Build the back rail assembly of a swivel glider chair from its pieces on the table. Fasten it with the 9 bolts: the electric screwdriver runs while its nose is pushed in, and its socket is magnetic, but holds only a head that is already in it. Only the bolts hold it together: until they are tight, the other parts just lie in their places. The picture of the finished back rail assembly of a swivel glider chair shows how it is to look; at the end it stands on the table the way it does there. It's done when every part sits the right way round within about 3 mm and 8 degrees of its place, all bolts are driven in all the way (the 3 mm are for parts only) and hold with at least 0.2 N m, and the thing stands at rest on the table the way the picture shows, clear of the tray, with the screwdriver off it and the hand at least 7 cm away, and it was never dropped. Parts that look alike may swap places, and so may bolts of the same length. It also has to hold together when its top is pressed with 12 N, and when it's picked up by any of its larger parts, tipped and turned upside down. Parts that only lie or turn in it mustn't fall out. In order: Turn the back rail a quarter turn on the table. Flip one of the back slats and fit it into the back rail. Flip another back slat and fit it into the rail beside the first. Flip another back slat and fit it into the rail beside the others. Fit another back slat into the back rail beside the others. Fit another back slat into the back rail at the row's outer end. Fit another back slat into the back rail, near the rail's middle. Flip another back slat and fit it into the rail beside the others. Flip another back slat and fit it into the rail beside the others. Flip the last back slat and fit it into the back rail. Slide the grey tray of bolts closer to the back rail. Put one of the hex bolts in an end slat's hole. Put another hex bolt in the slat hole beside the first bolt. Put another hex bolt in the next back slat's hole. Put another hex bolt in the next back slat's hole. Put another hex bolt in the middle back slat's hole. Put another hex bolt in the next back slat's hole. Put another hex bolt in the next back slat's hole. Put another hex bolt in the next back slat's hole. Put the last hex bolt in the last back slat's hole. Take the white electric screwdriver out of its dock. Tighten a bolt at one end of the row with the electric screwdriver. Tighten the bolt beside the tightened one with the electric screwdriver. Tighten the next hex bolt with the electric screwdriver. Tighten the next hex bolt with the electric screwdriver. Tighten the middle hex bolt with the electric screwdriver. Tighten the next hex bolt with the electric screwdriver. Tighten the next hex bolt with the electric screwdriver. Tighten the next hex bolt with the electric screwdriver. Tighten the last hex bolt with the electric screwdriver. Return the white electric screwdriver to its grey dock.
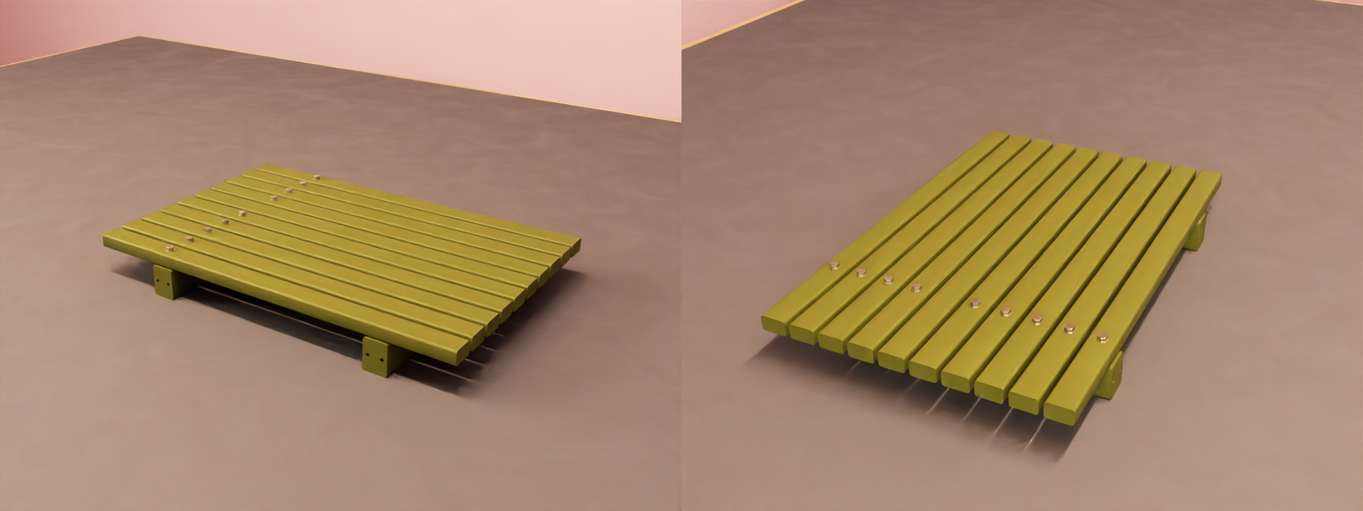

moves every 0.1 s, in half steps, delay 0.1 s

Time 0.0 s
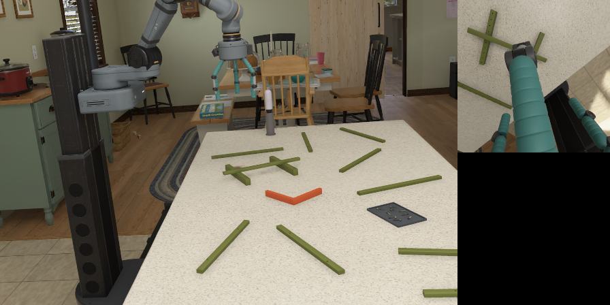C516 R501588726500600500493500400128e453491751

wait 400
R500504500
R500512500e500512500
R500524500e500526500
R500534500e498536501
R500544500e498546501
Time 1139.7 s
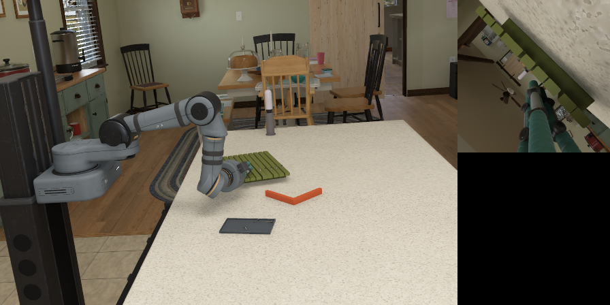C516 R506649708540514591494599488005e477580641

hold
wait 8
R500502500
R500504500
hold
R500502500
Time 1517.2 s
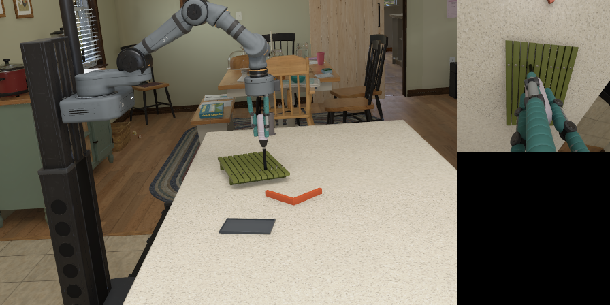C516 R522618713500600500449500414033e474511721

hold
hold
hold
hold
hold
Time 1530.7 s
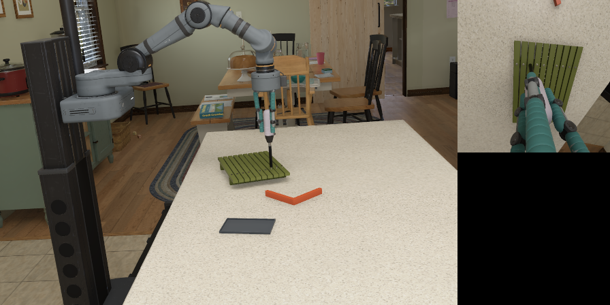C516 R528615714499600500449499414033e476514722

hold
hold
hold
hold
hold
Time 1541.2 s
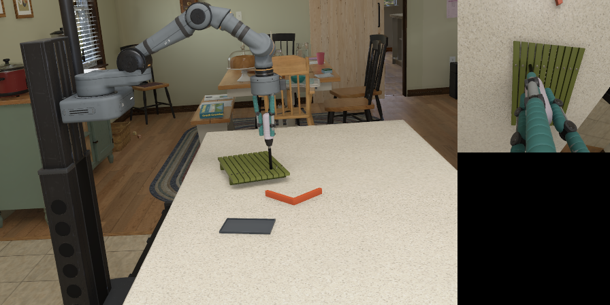C516 R527618714500600500449500414033e477515721

R500514500
hold
hold
hold
hold
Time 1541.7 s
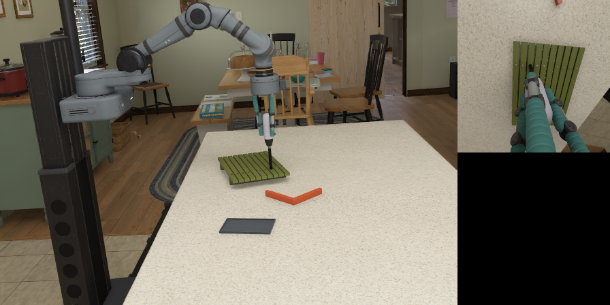C516 R527618714500600500449500414033e477515722

R502512499
hold
hold
R500514500
hold
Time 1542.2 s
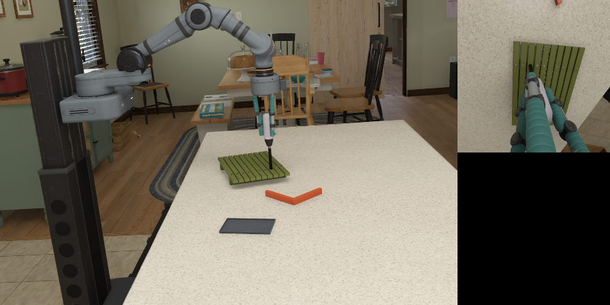C516 R527618714500600500449500414033e477515721

hold
hold
hold
hold
hold
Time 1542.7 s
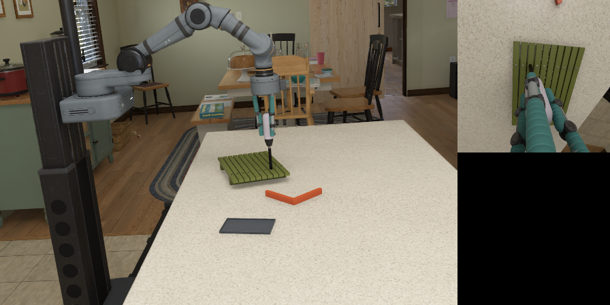C516 R527618714500600500449500414033e477515721

hold
hold
hold
hold
hold
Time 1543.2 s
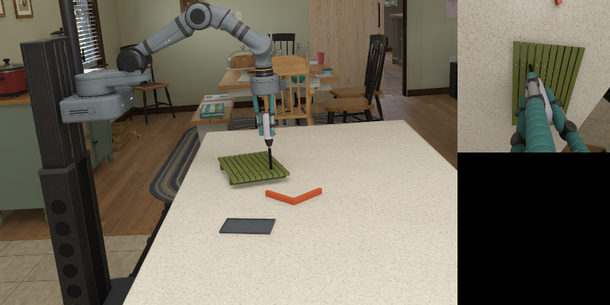C516 R527618714500600500449500414033e477515721

hold
hold
hold
hold
hold
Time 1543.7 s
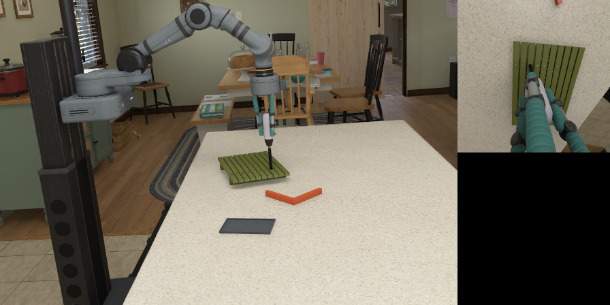C516 R527618714500600500449500414033e477515721

hold
hold
hold
hold
hold
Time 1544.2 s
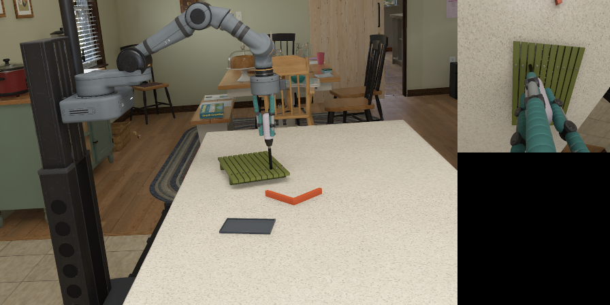C516 R527618714500600500449500414033e477515721

hold
hold
hold
hold
hold
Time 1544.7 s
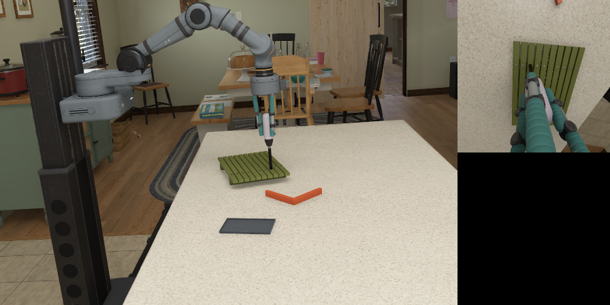C516 R527618714500600500449500414033e477515721

hold
hold
hold
hold
hold
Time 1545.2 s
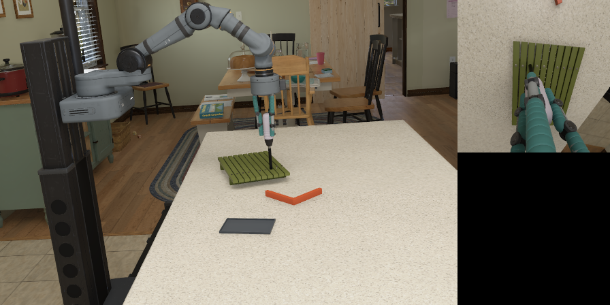C516 R527618714500600500449500414033e477515721

hold
hold
hold
hold
hold
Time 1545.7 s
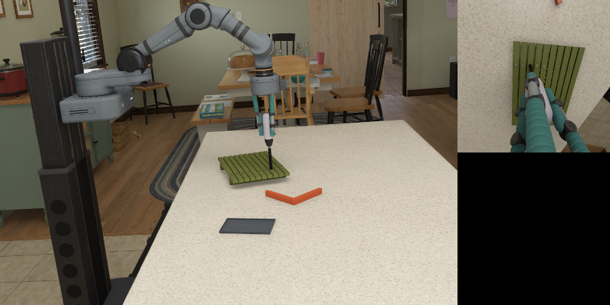C516 R527618714500600500449500414033e477515721

hold
hold
hold
hold
hold
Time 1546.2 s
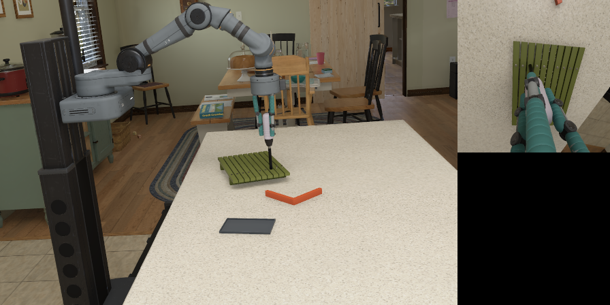C516 R527618714500600500449500414033e477515721

hold
hold
hold
hold
hold
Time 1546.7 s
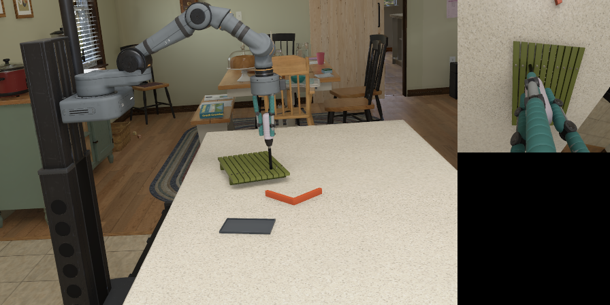C516 R527618714500600500449500414033e477515721

hold
hold
hold
hold
hold
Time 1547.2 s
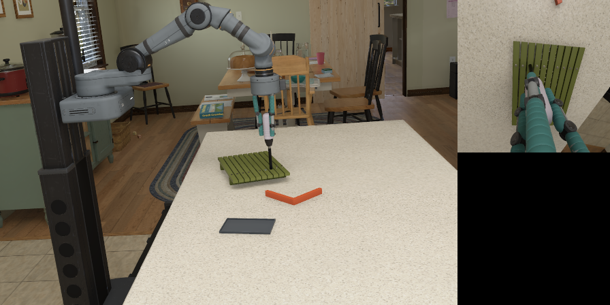C516 R527618714500600500449500414033e477515721

hold
hold
hold
hold
hold
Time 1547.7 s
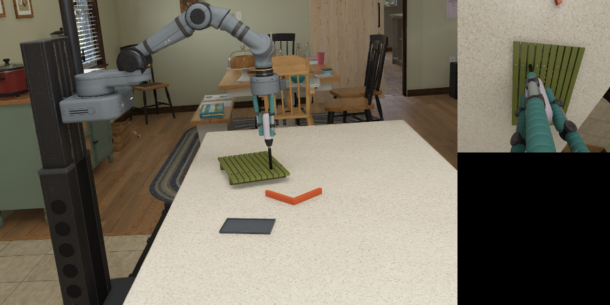C516 R527618714500600500449500414033e477515721

hold
hold
R502506499
R502496499
R502484499
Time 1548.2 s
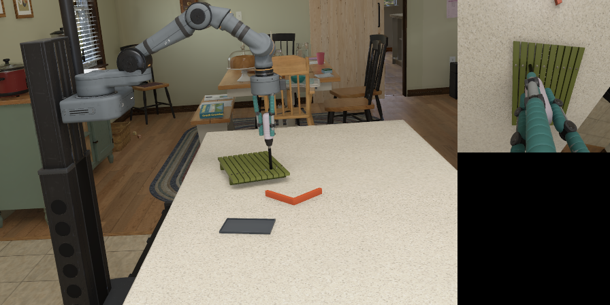C516 R527618714500600500449500414033e477515721

R502478499
R504474498
R506474499
R513482499
R518488497
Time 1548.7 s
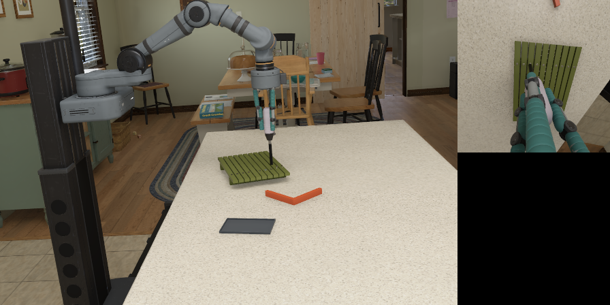C516 R529612714500600500449500414033e476513721

R518496497
R518498497
R514498498
R510498498
hold
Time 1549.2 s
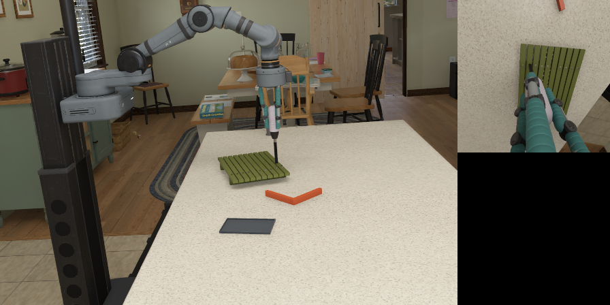C516 R533612713500600500449500414033e478517721

R502498499
hold
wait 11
R498500501
R497502503
R499502507
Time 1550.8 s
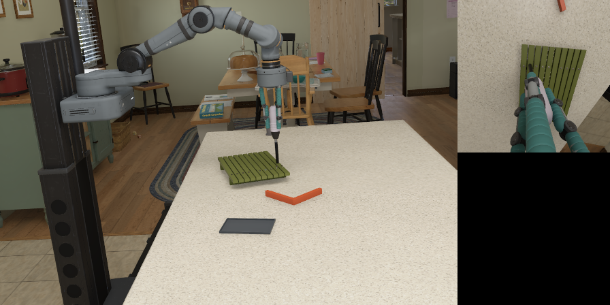C516 R533612713500600500449500414033e478518721

R499502507
R498504505
R498504505
R497504503
R497504503
